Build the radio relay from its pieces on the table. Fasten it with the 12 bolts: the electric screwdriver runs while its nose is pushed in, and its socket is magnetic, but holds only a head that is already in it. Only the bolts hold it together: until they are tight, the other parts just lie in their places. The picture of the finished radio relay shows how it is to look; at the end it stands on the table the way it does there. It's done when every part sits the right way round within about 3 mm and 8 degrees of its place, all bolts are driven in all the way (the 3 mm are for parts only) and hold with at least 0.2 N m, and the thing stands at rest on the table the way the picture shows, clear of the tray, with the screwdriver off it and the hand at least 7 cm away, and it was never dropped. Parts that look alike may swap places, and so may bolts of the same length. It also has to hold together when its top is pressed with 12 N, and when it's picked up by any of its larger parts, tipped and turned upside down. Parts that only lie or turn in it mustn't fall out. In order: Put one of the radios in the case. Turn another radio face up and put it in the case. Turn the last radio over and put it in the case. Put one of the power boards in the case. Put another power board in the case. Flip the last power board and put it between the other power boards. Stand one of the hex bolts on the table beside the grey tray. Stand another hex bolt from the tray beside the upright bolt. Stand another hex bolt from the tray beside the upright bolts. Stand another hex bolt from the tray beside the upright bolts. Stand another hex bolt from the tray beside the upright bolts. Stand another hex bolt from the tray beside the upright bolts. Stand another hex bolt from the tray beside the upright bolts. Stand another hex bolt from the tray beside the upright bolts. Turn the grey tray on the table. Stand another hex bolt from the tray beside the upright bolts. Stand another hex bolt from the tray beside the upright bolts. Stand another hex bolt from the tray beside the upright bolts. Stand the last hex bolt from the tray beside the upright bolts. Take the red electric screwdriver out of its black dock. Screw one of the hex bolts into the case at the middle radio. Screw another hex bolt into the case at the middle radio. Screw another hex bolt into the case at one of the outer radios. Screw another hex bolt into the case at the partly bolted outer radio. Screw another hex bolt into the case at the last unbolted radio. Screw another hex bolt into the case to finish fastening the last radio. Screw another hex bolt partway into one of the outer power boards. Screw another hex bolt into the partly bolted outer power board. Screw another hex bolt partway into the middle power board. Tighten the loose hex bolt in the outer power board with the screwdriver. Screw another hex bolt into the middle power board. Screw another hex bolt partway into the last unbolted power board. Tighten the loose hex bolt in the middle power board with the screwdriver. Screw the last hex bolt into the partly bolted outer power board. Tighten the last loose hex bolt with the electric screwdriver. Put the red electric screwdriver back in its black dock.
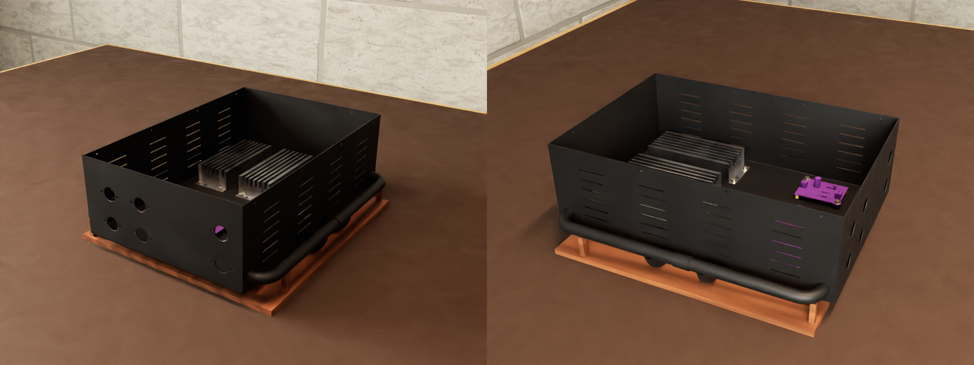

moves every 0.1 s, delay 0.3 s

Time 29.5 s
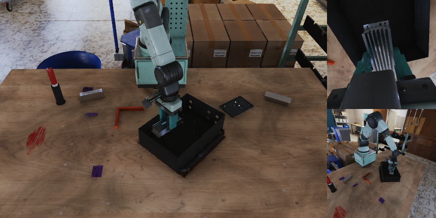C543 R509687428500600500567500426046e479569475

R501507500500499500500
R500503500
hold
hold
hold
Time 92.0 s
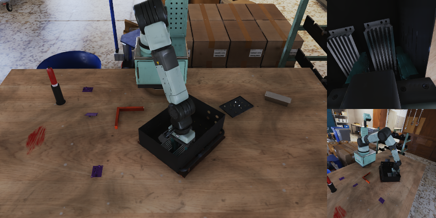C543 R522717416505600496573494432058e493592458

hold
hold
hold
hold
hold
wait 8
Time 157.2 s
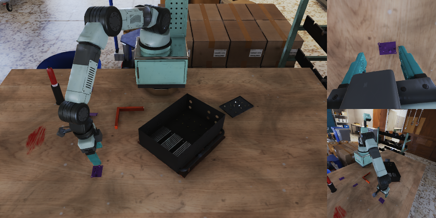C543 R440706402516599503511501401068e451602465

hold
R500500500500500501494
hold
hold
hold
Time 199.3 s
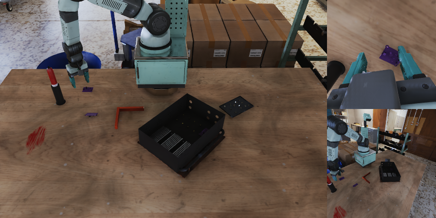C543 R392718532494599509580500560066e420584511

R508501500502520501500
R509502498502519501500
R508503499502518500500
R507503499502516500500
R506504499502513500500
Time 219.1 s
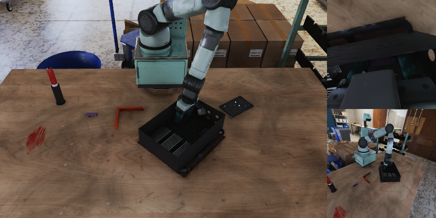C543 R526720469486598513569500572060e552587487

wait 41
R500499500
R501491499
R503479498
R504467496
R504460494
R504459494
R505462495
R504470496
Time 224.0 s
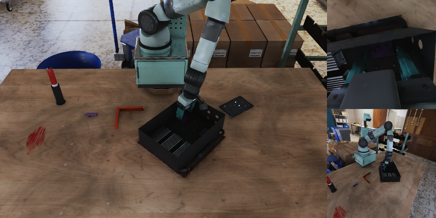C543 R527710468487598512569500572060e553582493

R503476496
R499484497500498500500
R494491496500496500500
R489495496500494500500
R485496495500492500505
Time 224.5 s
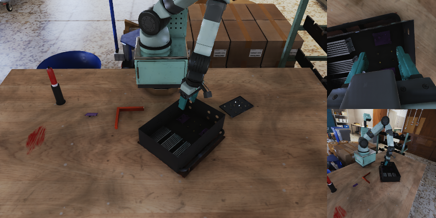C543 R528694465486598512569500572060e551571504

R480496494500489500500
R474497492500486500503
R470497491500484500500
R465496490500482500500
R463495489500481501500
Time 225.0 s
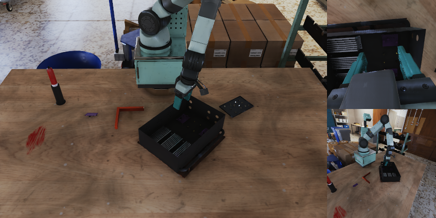C543 R521691463485598510558500582065e547568503

R462495489500481501500
R462495488500480500500
R462496490500480500503
R462497493500480500500
R461498496500480500500
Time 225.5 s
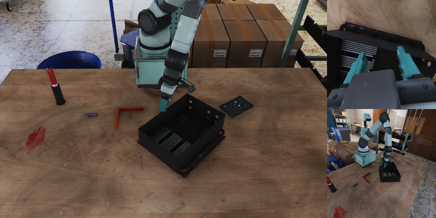C543 R503689457482598505528500596063e536564496

R461499499500480500500
R460499501500480500500
R459500503500480500500
R460501504500481500500
R459501505500480500500
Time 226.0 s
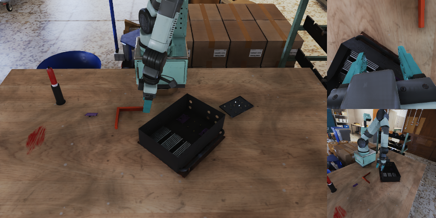C543 R483688455482598499492500600066e518560490

R460501507500480500500
R460501508499480500500
R461503510499481500500
R461508513500480501500
R462512515500480501500
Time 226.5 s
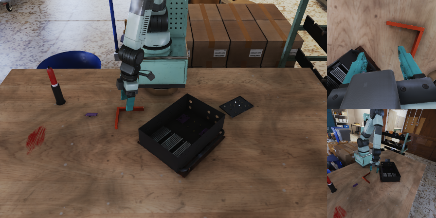C543 R462688458484598493458500591066e495557488

R463517519500480500500
R465521522500481500500
R465524523500480500500
R465524522500480500500
R465524522500481500500
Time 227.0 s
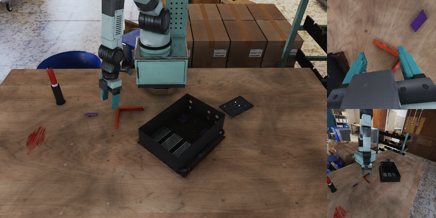C543 R443694465488598487429500570066e469558492

R467523522500482500500
R470520520500484500500
R473517518500486500500
R480512513500489500500
R485509510500492500500
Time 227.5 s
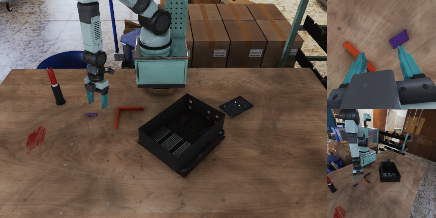C543 R426706477493598484409500543066e442567499

R490506507500495500500
hold
hold
hold
hold
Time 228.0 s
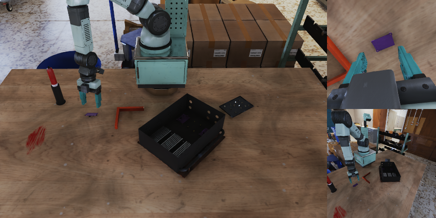C543 R417711482496598483404501528066e429574507

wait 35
R500500500501500500500
R500500499504499499500
R499501499507498498500
R499502499511498497500
R499502499514498497500
R499502498516497496500
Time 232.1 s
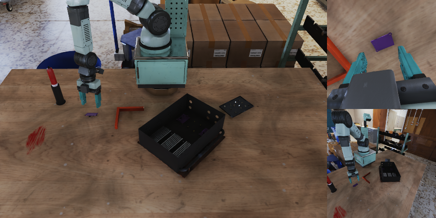C543 R417711482496599485404500528066e430574506

R498503498518496496500
R498502498518496496500
R499502497518496496500
R499502498519497496500
R499502497519496497500
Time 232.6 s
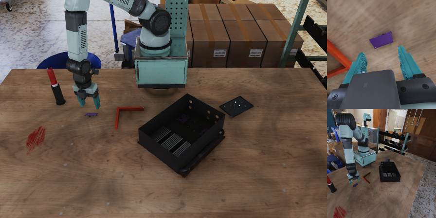C543 R417712481502600509403500523066e433577497

R499502497519496497500
R499503497519496497500
R499503497519497497500
R499502497518497498500
R499503498517497498500
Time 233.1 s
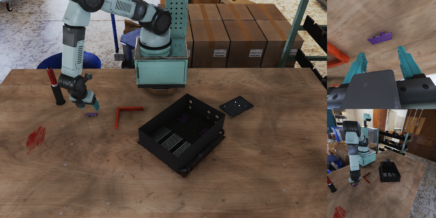C543 R416713480507591541401500516066e435587485

R499504498515497499500
R499505499512497499500
R500506498510497499500
R500509499508498499500
R499512499506499500500
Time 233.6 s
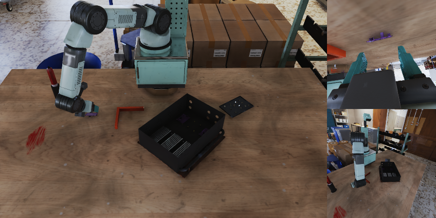C543 R415715479507574567401500511066e437602474

R499515500
R500516500501500500500
R500510501
R500504500
hold
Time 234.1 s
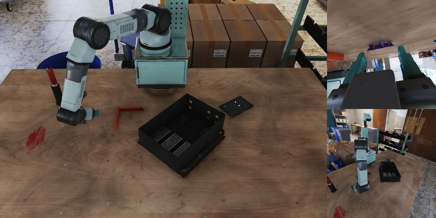C543 R415720478506564576400500508066e439614469

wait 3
R500500500500500500497
hold
hold
R500500500500500500497
hold
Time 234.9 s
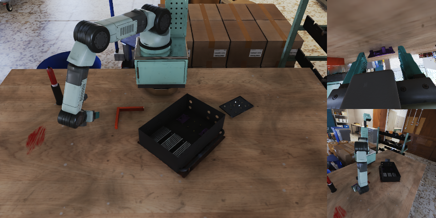C543 R415722478506564576400500508066e438616469

R500500500500500500497
hold
R500500500500500500497
hold
R500500500500500500497
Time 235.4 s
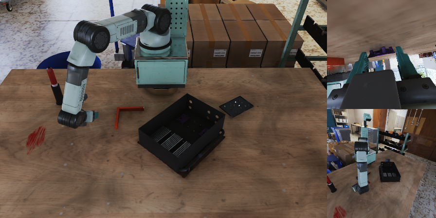C543 R415722478506564576400500508057e438616469

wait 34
R500499500
R500495499498500500500
R501492497495500500500
R502492496492499501500
R503495496490499501500
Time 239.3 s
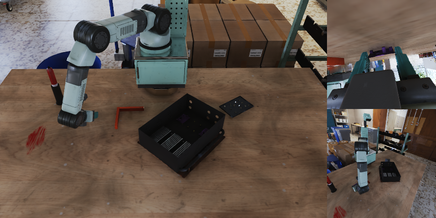C543 R415722478506564576400500508054e438616469

R504496495487499501500
R504497493485500501500
R505496492482499501500e496469517
R506496493481499501500
R506495493480499501500
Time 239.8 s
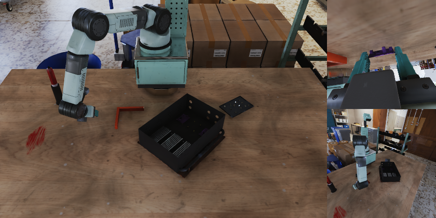C543 R417719476504577564400500507054e438606471

R506495493480499501500
R506496493480499501500
R506497492480499501500
R505498493480499501500
R505498493480499500500
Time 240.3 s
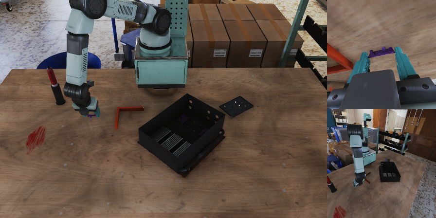C543 R420717472502594535400500505054e437590481

R506499493480499500500
R505499493480499501500
R505499494480499501500
R505499494480499500500
R505500494480499500500
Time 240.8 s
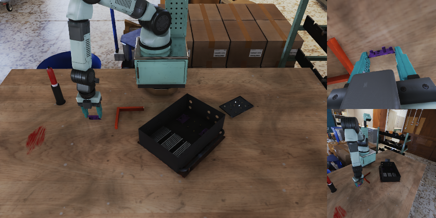C543 R423716468500600500400500503054e435581491

R505500494480499500500
R506500494480499500500
R505501493480499500500
R505502493480499500500
R504502494480499500500
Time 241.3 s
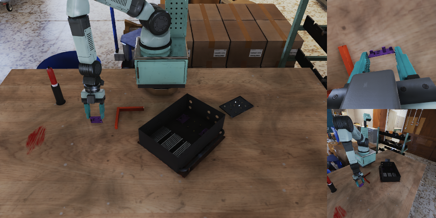C543 R425716465499594466400500501054e428580501

R504502494481499500500
R504503494482499500500
R504503495485499500500
R503503496487499500500
R503504497491499500500
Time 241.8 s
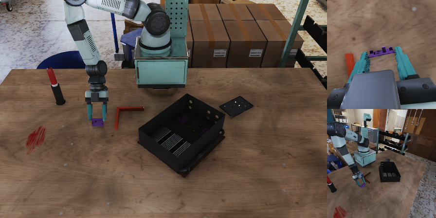C543 R428717462500577436400500500054e416591511

R502505498494500500500
hold
hold
R500500500
hold
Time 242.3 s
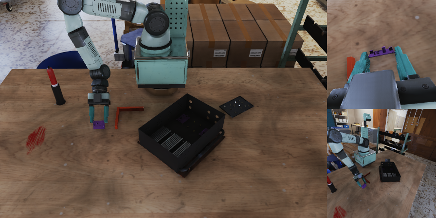C543 R429719460501565424400500499054e408603518

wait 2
R500501500
R500502500
R499503500
R499503500
R500503501
R500503501
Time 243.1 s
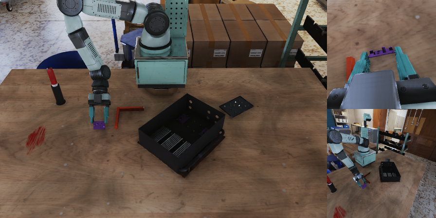C543 R429719460501564423400500499054e408604518

R500503500
R500503500
R500500500
hold
hold
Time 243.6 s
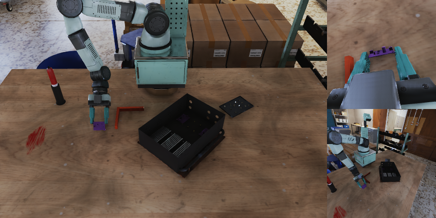C543 R429721460501564423400500499054e408605518

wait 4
R500500501
R500501502
R500502503
R500502502
R499502503501500500500
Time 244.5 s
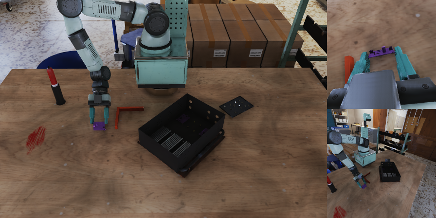C543 R429721460501564423400500499054e408605518

R499503503503499500500
R500503503507500500500
R500503502511500500500
R500502502514500500500
R500503502516500500500
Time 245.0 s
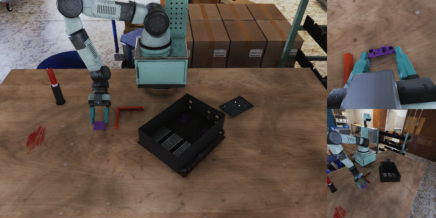C543 R429722462501565424400500498054e408605518

R500503502516500500500
R500503502515500501500
R500503502516500501500
R500503502516500500500
R500503501516500500500
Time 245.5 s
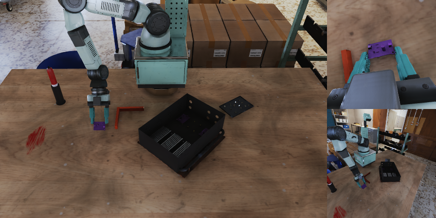C543 R429723463502581442400501498054e415595508

R500504502515500501500
R500503501515500501500
R500503502515500500500
R500502501516500500500
R500502501516500500500
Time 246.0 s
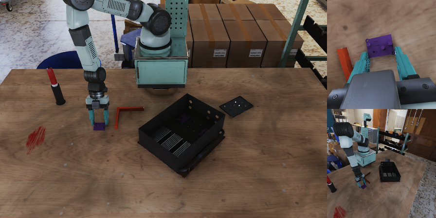C543 R429725464501594465400500498054e425589495

R500502501511500501500
hold
hold
hold
hold
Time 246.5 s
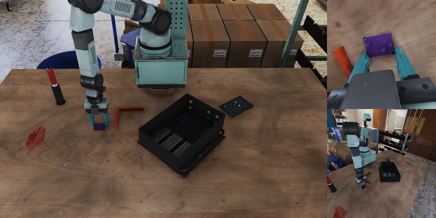C543 R429726465500600490400500498054e434587485

R500500500500500500512
hold
hold
hold
hold
hold
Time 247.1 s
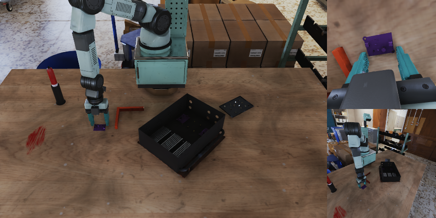C543 R429726465500600491400500498065e435587485

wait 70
R500499496499500500500
R500498491497500500500
R500497487494499500500
R501497486493499500500
R501498489
R500499495498500499500
R500500499
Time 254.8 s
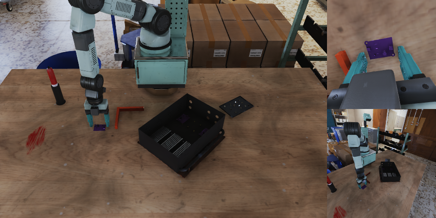C543 R429725462500599487400500498065e434587485

hold
hold
hold
R500501500
R499502500
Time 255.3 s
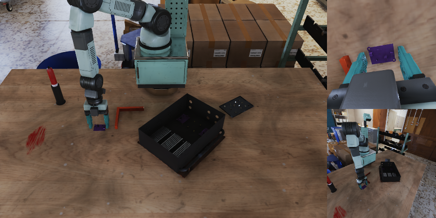C543 R429725459501598483400501498065e433587487

R499502500
R499502499
R500502499
R500502500
R500502501
R500500500
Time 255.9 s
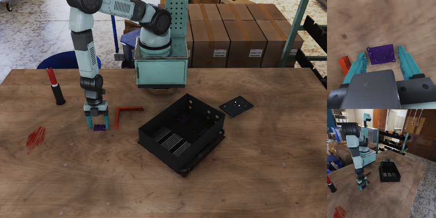C543 R429726459501598483400501498065e433588487

hold
R500500500
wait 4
R500500500500500500497
hold
hold
hold
R500500500500500500497
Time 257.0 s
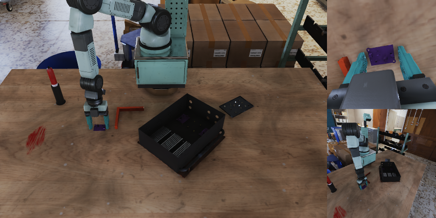C543 R429726459501598482400501498065e433588486

hold
R500500500500500500497
hold
R500500500500500500497
hold
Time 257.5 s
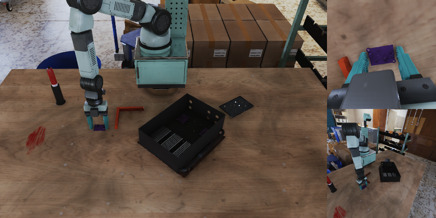C543 R429726459501598483400501498059e433588486

R500500500500500500497
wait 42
R500499500
R501492500
R503483500
R508477497500498500500
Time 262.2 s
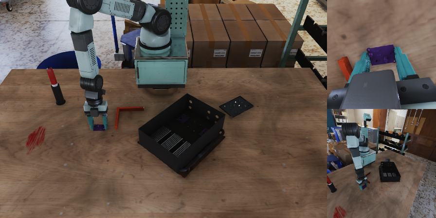C543 R429726459501598483400501498052e433588486

R514478495500497500500
R520475491500496500500
R527471489500495500500
R531467486500493500500
R534466485500492500500
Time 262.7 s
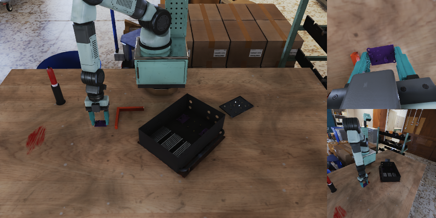C543 R433717458501598482400500495052e436581489

R536464484500492500500
R537464485500492500500
R540464485500492500500
R542467486501491499500
R546472488501490499500
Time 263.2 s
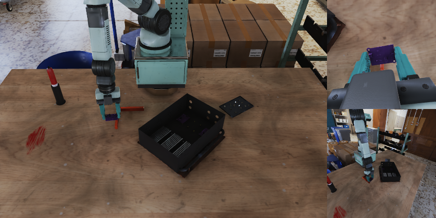C543 R449699450503598482402500483052e450567491

R550477490500490500500
R553486493500489500500
R553493495500489499500
R554498498500489499500
R557500499500489500500
